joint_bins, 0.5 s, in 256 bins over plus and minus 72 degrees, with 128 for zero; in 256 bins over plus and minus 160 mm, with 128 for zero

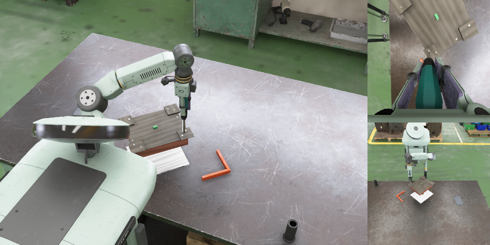R joints -47 121 69 92 56 107 -157, 669 -67 346, -1 0 -100, 98 19 -1, 27. Torso joints 616. Base. Camera -470 -560 1448, 67 29 -69, 39 -92 -1

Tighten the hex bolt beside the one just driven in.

125 127 127 131 128 127 128 1 128 128 128 128
